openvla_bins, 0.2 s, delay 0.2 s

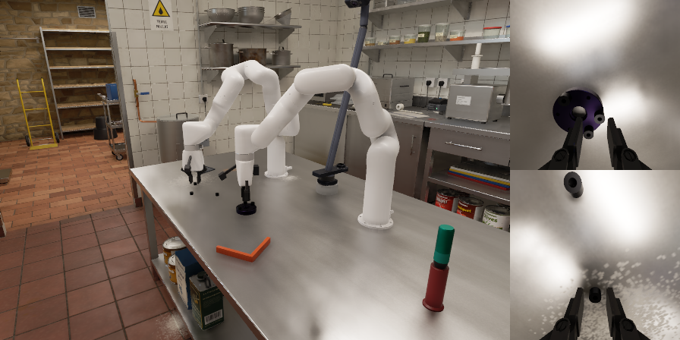R -301 42 1664, 2 95 31, -99 -1 12, 30. L -39 97 1376, 1 95 31, -15 -31 94, 33. Camera 584, -2 -95 -31

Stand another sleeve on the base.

128 129 128 128 128 128 0 138 126 92 128 123 126 162
